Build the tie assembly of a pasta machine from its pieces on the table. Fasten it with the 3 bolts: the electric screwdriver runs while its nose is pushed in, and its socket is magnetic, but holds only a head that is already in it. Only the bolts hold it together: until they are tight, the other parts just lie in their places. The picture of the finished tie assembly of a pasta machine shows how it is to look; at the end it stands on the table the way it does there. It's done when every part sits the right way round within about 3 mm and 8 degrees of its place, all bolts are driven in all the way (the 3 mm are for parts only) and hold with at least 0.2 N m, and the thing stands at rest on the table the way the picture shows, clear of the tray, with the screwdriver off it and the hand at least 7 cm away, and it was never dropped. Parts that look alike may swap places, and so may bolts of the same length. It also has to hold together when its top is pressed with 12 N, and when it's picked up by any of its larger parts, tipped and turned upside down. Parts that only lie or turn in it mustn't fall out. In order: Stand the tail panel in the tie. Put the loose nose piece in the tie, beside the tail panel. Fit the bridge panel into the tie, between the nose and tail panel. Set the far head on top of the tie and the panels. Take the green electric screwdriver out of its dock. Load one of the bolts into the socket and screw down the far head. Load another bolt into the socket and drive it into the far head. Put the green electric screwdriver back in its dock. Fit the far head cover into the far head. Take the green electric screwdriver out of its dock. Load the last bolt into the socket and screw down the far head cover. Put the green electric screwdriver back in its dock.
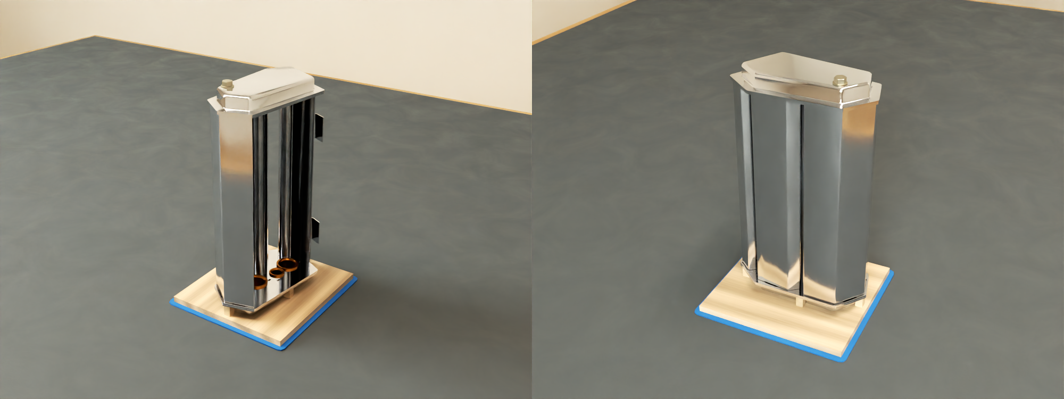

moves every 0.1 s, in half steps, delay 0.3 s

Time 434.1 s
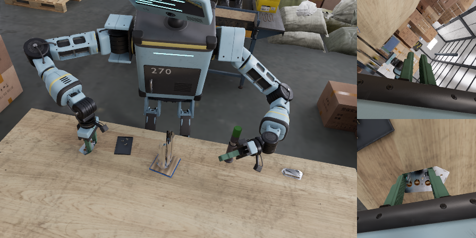C543 R420735454500600500482500402046e366649500 L555700416407510464510414450013e635687507

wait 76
R502496499500496500500
R504494499500492500500
R505492496500488500500
R505490496500486500500
R507488496500482500500
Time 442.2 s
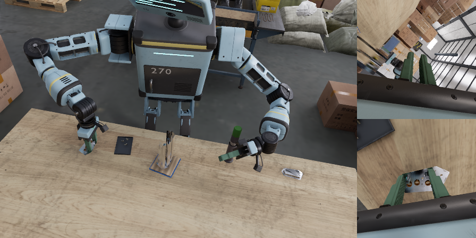C543 R420735454500600500483500401046e366649500 L555700416407510464510414450013e635687507

R511484494500476500500
R512480492500470500500
R514476491500466500500
R516476491498464501500
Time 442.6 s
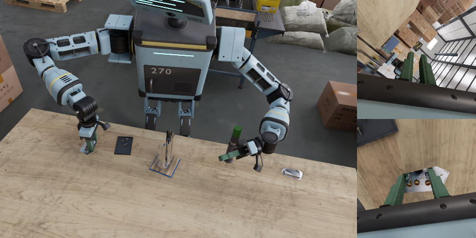C543 R421732453500600500494500400046e366648499 L555700416407510464510414450013e635687507

R516478491498462501500
R516480491500462500500
R516482491500464500500e509486482
R516484491500464500500
